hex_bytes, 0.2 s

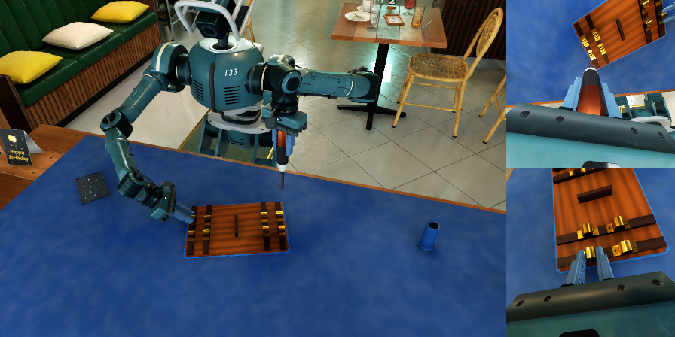R -228 868 803, 71 71 3, 5 0 -100, 19. L 63 616 814, 0 100 0, -78 0 62, 30. Base. Camera 1663, -2 64 76, 100 3 0

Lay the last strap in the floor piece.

7E27FC80E800800800DBF800800800800800800FFF800800800
